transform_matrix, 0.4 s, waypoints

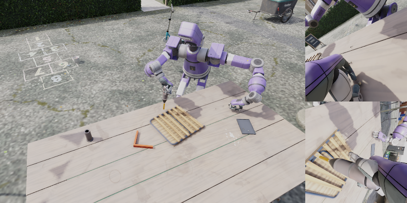R 656 -26 222, 74 25 -63, -56 75 -36, 0, tips 70 93 79, 21 38 85, 5 39 74, -12 43 47. L 333 443 4, -1 -1 -100, 18 98 -1, 4, tips 17 -33 106, 18 -61 108, 6 -43 74, -10 -40 66. Base. Camera 1641 343 1063, -69 -33 -64, -42 91 -1
right matrix: -0.378 -0.557 0.740 0.656 -0.618 0.746 0.247 -0.026 -0.690 -0.364 -0.626 0.222; gripper: 0.000; thumb: 0.070 0.093 0.079; index: 0.021 0.038 0.085; middle: 0.005 0.039 0.074; ring: -0.012 0.043 0.047
left matrix: -0.984 0.176 -0.006 0.333 0.177 0.984 -0.006 0.443 0.005 -0.007 -1.000 0.004; gripper: 0.004; thumb: 0.017 -0.033 0.106; index: 0.018 -0.061 0.108; middle: 0.006 -0.043 0.074; ring: -0.010 -0.040 0.066
base: 0.000 0.000 0.000

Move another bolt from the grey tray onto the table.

right matrix: -0.381 -0.559 0.736 0.655 -0.620 0.745 0.245 -0.026 -0.686 -0.363 -0.631 0.223; thumb: 0.065 0.095 0.081; index: 0.021 0.037 0.079; middle: 0.005 0.039 0.067; ring: -0.013 0.045 0.046
left matrix: -0.984 0.177 -0.006 0.354 0.177 0.984 -0.007 0.440 0.005 -0.008 -1.000 0.031; middle: 0.006 -0.044 0.073
